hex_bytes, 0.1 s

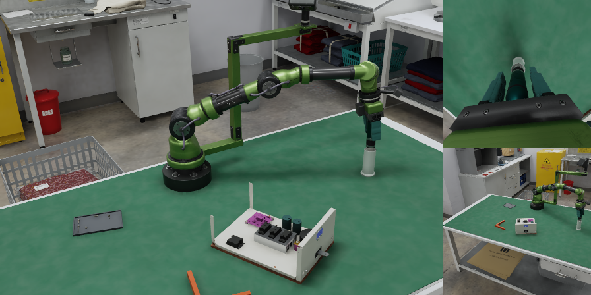R 473 747 1514, 17 99 1, 10 0 -100, 52. Camera 905, -2 46 89, 100 4 0

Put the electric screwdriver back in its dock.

8028007F3800800800722
